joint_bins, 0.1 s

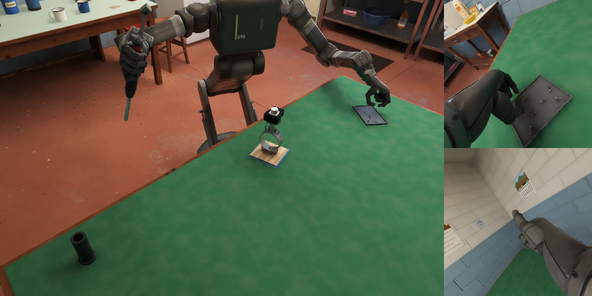R joints 75 70 -46 82 40 -22 105, 659 -501 471, 87 47 -12, 48 -81 33, 0, tips 65 95 80, 22 48 76, 5 44 74, -12 44 73, -30 50 76. L joints 11 41 3 109 13 -88 68, 463 468 33, 17 -8 -98, -50 -86 -2, 2, tips 18 -34 106, 18 -60 108, 6 -43 73, -10 -40 65, -21 -39 59. Torso joints 243. Base. Camera 1429 -578 835, -73 24 -64, 31 95 0

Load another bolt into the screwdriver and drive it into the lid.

128 119 131 130 119 122 130 0 128 128 128 128 128 128 128 128 128 128 128 128 128 128 128 127 128 127 128 128 128 129 11 128 128 128 128 128 128 128 128 128 128 128 128 128 128 128 128 128 128 128
